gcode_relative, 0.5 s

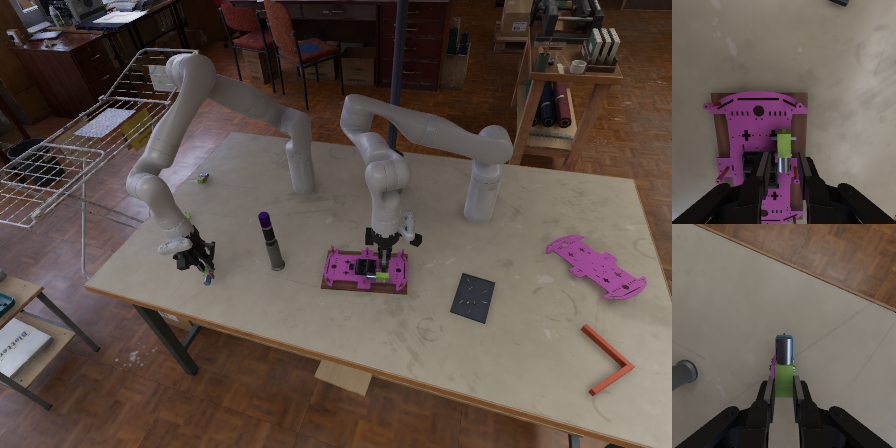R 578 -437 846, -5 15 -99, 41 -90 -16, 18. L 438 87 861, 0 -2 -100, 98 19 0, 29. Camera 1136 250 1712, -66 -28 -69, -32 94 -8

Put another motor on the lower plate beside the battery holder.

T1 G91 G1 X0.2 Y1.4 Z1.8 A0.0 B0.1 C0.3 S8.6
T2 G91 G1 X-0.1 Y0.5 Z1.0 A0.0 B0.0 C-0.5 S29.4
